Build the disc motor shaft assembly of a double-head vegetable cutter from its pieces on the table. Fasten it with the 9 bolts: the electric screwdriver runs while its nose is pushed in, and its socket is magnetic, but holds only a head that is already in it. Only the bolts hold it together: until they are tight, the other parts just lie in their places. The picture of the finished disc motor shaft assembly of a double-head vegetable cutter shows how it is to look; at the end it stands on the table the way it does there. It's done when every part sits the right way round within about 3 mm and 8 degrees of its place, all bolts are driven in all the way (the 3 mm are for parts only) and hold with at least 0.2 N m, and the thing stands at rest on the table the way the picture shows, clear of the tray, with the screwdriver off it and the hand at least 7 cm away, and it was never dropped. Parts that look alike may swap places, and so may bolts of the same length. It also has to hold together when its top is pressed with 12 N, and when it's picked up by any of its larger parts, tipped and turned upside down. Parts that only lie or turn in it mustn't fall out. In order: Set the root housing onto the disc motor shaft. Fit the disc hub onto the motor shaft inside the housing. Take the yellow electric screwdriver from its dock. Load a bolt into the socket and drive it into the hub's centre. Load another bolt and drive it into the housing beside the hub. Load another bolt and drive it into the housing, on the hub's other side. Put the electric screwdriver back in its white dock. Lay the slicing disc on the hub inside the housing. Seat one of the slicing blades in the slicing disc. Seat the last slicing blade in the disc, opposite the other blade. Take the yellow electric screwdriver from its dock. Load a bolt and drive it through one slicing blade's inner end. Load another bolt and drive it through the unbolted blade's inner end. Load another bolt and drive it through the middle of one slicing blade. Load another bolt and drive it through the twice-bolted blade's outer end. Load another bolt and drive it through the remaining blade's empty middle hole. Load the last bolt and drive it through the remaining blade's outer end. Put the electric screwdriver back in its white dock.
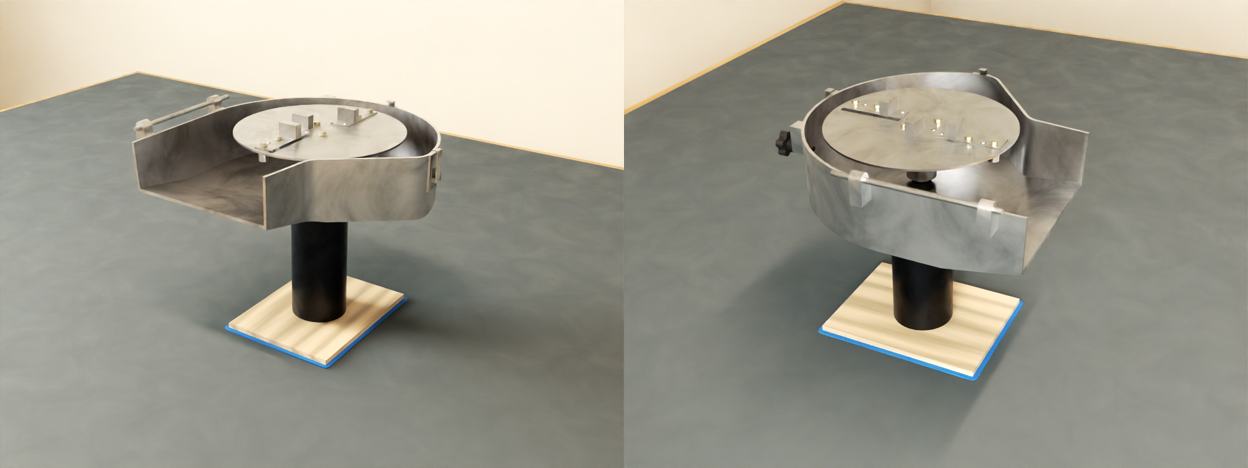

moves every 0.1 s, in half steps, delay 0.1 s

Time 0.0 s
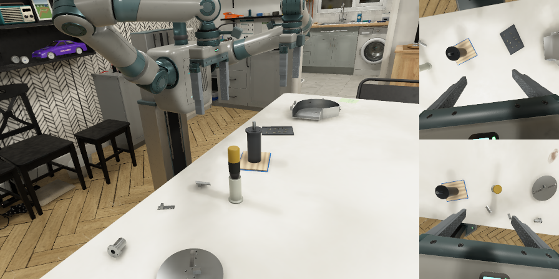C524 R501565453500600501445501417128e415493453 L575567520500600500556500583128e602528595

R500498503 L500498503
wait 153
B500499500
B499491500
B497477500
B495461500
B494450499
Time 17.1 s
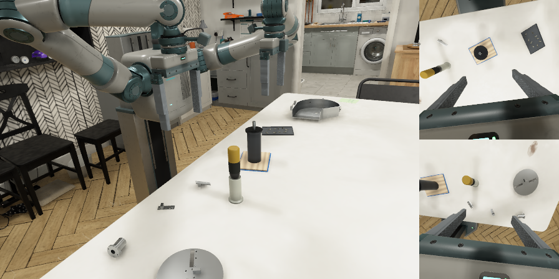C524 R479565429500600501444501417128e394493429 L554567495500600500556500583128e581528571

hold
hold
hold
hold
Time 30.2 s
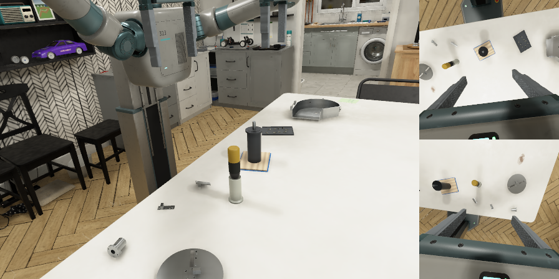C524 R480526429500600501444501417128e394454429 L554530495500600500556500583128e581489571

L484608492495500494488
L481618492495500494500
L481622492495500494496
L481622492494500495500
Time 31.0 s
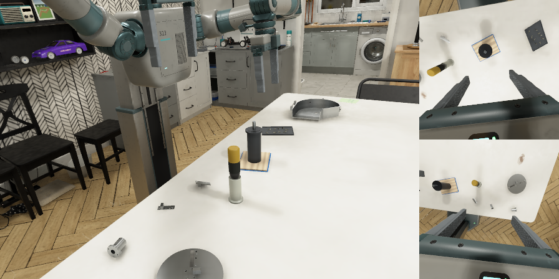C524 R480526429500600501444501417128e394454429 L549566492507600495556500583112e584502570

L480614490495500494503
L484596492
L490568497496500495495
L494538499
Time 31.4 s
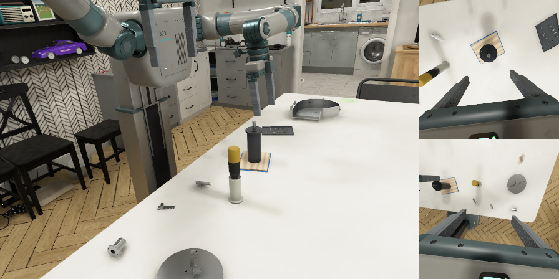C524 R480526429500600501444501417128e394454429 L546585490511599493556500583115e583512567

hold
hold
hold
hold
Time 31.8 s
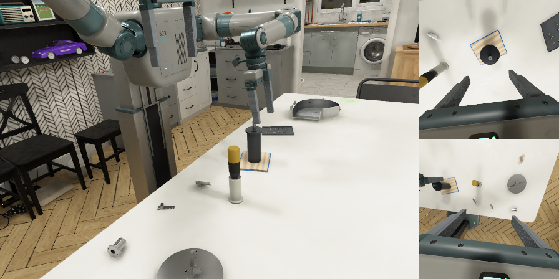C524 R480526429500600500445500417128e394454429 L545590489512599492556500583110e583515566

hold
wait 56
R500498503500500500493 L501498504500500500495
R490514497498506501500 L513502517498498501500
R482538489497514500482 L531508537500494503491
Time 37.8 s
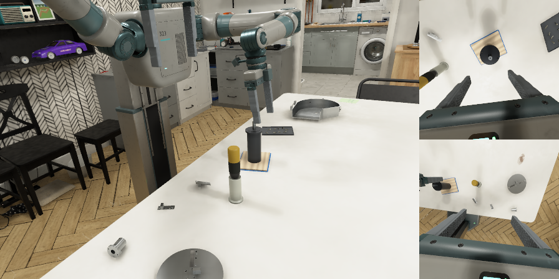C524 R480526429500600501444501417121e394454429 L546590489512599492556500583105e583515566

R467568480496524501500 L555516562500488503500
R457594473493532500488 L572520581501484504491
R449610469491538502500 L584524594501480504500
R445618467490542500487 L591528602499478506492
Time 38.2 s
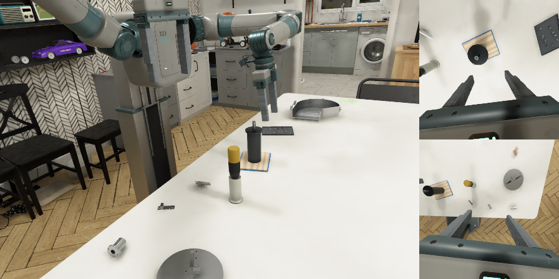C524 R475537425499600498434498425097e391458427 L554593499511599493550501586087e587517576

R443618465490542500500 L593530605499478506500
R442618464489542498488 L594530607500478503491e522514627
R442618464489542498500e466568476 L593528605500478503500
R441620462489542498488 L593528605501478504491
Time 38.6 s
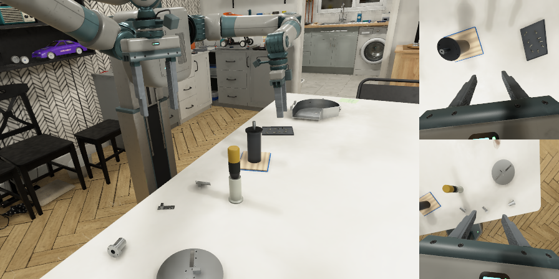C524 R466557419498600493418495443072e384468423 L570598515509599493539503592070e592520597

R441622462489542498500 L593528605501478504500
R444620463489542498488 L595526604501478504492e499508611
R445620464488542497500e471582485 L593526605502478503500
R442620464488542497500 L593528605502480503491
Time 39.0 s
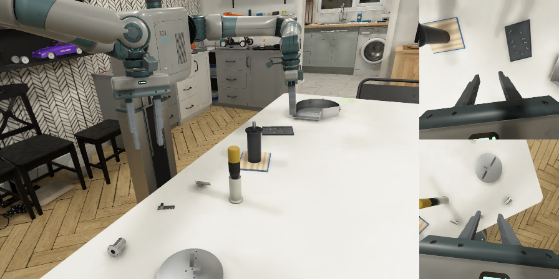C524 R457577412497599488407493465048e378482420 L585603532507600495528503596053e593522616

R442618464488542497500 L592526604500480503500
R442620464489542496500 L591532606501478504491
R442620464488542494500 L591532606501478504500
R442618464488540494503 L593530605502478503500
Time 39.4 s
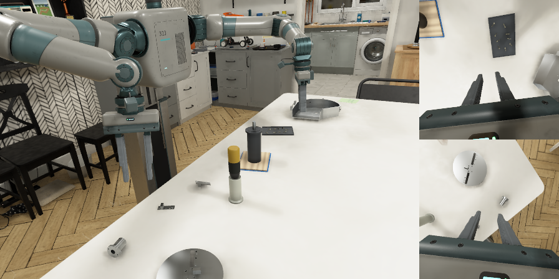C524 R448597406496598483401494489048e372496418 L600608548505600496516503599035e591523633

R439618463488540494500 L592528604501478502500
R438616462488540494497 L593528605501478502500
R445604467488536494500 L593528605501478502500
R457586473489530496500 L594528607502478503503
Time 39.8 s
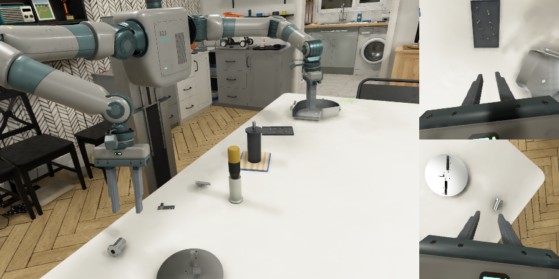C524 R438617399495597478401497512046e368507419 L615613565503600497504503600035e588525645

R472556483492520496500 L593528605502478503500
R484528492 L593528605501478502500e489506526
L593526605501478502496
L593526605501480502500
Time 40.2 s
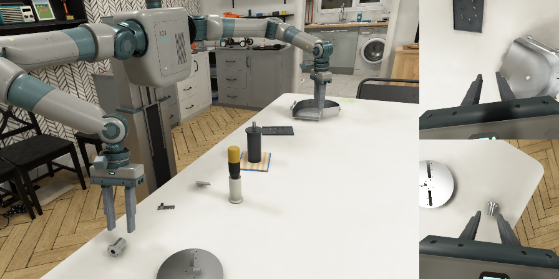C524 R434626396494597475403500523046e367515419 L631617582501600498491502600038e585527652

L583524592501482502500
L568520576503484500500
L545512549
L522506526
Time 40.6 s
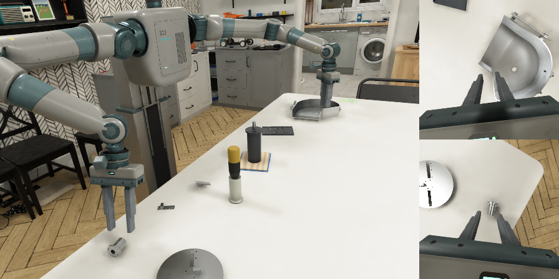C524 R434626396494597475403500523046e366515419 L644621596500600499481501598034e585528653

hold
hold
hold
hold
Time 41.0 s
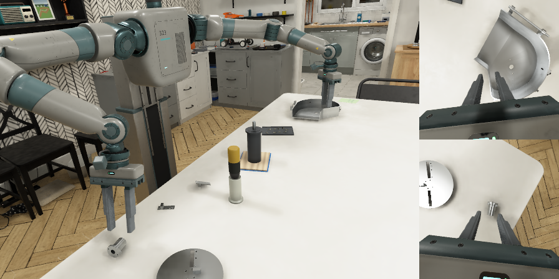C524 R434626396494597475403500523046e366515419 L646622598500600500480500598034e585529653

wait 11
R498500501 L498500501
R493512498500506500500 L501516502500502500500
R486530495500512500500 L503538500500504500500
R484544492500512500500 L503558500500506500500
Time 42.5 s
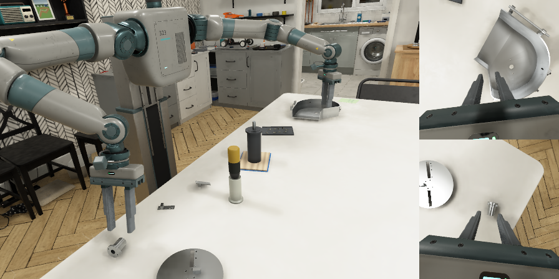C524 R434627396494597475403500524046e366515419 L646623598500600500480500598034e585529652

R484548489500508500500 L502566499
R490542490 L500560500
R492532493 L498546501
R495520496 L498530501
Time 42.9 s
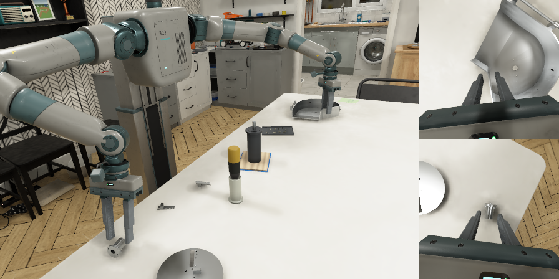C524 R432634394493597476404500529046e364524421 L647632598500600500482500598034e585534649

R496512498 L500516503
L500508503
hold
hold
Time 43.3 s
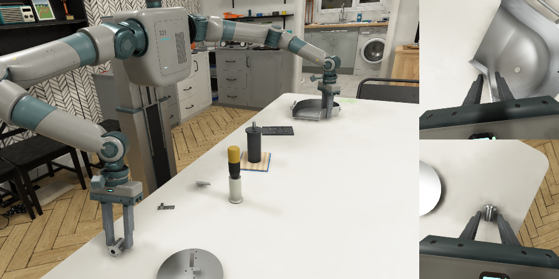C524 R431637394493597475404500529046e364528422 L647637598500600500482500598034e585536648

R498498501500500500460 L498498501500500500466
R498498501500500500460
R498498501500500500460
R496500501500500500490
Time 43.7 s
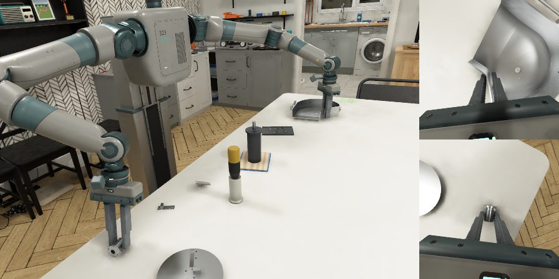C524 R432637394493597475404500529024e364529422 L647637598500600500482500598003e585536648

R497500502500500500490 L500500500
R497498502500500500490
hold
hold
